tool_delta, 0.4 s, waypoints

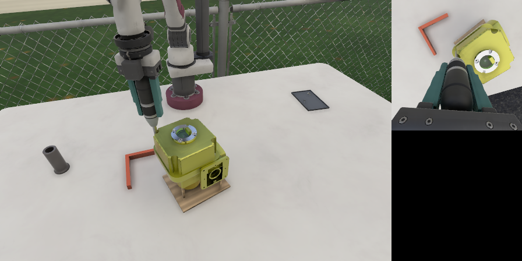R -119 299 423, 2 100 -2, 98 -3 -22, 35. Camera 561, -2 65 76, 100 4 0

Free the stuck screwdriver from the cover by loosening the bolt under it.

R501500497501501500515
